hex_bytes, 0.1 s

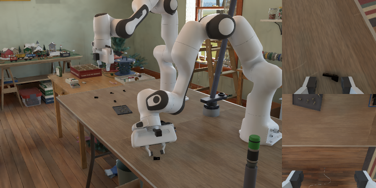R -211 311 1520, 0 100 0, 53 0 -85, 80. L 57 603 1085, 16 80 -58, -97 3 -24, 38. Camera 635, -1 30 96, 100 2 0

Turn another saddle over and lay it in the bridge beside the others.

8007FF8008008008000007F98067F97F08597EF862
